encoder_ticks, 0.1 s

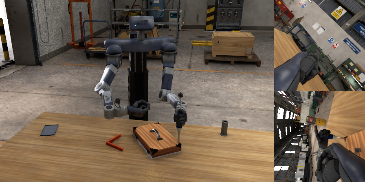R joints 19 67 -54 23 140 -91 22, 607 -63 288, -54 78 32, 68 62 -39, 0, tips 17 40 106, 20 51 107, 7 45 63, -10 43 56, -22 42 51. L joints -17 41 25 55 82 -26 -10, 751 47 241, 50 -86 4, -86 -50 -11, 0, tips 55 -100 78, 23 -32 66, 5 -33 71, -11 -32 70, -29 -45 76. Torso joints 554. Base. Camera 2121 -371 946, -92 15 -35, 16 99 -1
2259,2811,1433,2315,3640,1014,2293,0,17,40,106,20,51,107,7,45,63,-10,43,56,-22,42,51,1853,2510,2332,2670,2984,1751,1934,0,55,-100,78,23,-32,66,5,-33,71,-11,-32,70,-29,-45,76,554,0,0,2048

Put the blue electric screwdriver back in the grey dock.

2257,2811,1433,2313,3641,1013,2293,0,18,44,104,20,48,105,7,45,63,-10,43,56,-22,42,51,1853,2508,2333,2671,2986,1750,1935,0,55,-99,78,22,-35,62,5,-36,63,-12,-34,64,-29,-45,74,554,0,0,2048
